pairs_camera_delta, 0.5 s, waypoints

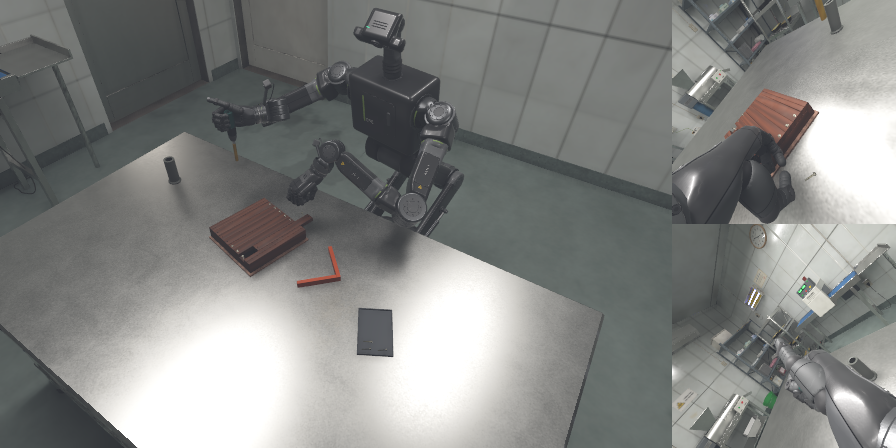R -379 -314 1422, -49 60 -64, -87 -36 33, 0, tips 66 95 80, 22 43 71, 5 42 71, -11 40 70, -29 46 72. L -114 -70 1537, 0 74 68, 93 -25 27, 0, tips 18 -36 107, 19 -58 108, 6 -43 74, -10 -40 66, -21 -39 59. Base. Camera 1059, 1 -73 -68

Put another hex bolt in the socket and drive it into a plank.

R: position x=+0 y=+1 z=+1 rotation rx=+0.4 ry=+0.1 rz=-0.1 thumb thumb_x=-1 thumb_y=+1 thumb_z=+0 index index_x=+0 index_y=+1 index_z=-3 middle middle_x=+0 middle_y=+1 middle_z=-4 ring ring_x=+0 ring_y=+1 ring_z=-3 little little_x=+0 little_y=+0 little_z=-1 | L: position x=+0 y=+32 z=+31 rotation rx=+0.0 ry=-0.2 rz=+0.1 thumb thumb_x=+0 thumb_y=+0 thumb_z=+0 index index_x=+0 index_y=-1 index_z=+0 middle middle_x=+0 middle_y=+0 middle_z=+0 ring ring_x=+0 ring_y=-1 ring_z=+0 little little_x=+0 little_y=+0 little_z=+0 | base forward=+0 left=+0 turn_left=+0.0
